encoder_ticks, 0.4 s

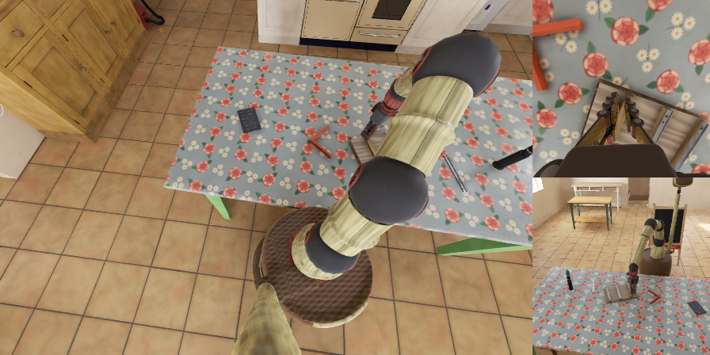R joints 49 22 36 80 1 41 -68, 431 -465 829, 3 -1 -100, 31 -95 2, 11. Torso joints 164. Base. Camera 32 166 1632, 38 -13 -91, -31 -95 0
2610,2295,2456,2960,2063,2513,1270,11,164,0,0,2048

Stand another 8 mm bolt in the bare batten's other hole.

2513,2254,2468,3005,2049,2498,1590,11,164,0,0,2048
